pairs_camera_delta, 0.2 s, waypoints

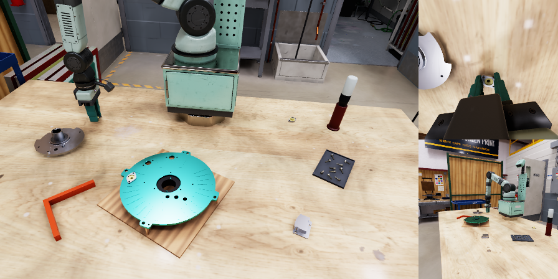R -436 -91 1017, -2 78 62, -3 -62 78, 26. Camera 600, 3 -78 -62

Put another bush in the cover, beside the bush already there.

position x=+1 y=-10 z=-12 grip=-25
